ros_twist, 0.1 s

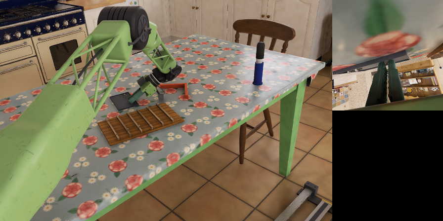R 1013 -51 10, -23 79 -57, -96 -28 0, 6. Base. Camera -150 -360 633, 86 10 -50, 8 -99 -7

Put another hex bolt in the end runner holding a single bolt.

twist: {linear: {x: 0.000, y: 0.000, z: 0.025}, angular: {x: 0.00, y: 0.00, z: 0.00}}
gripper: {position: 0.000}
cmd_vel: {linear: {x: 0.000, y: 0.000}, angular: {z: 0.00}}
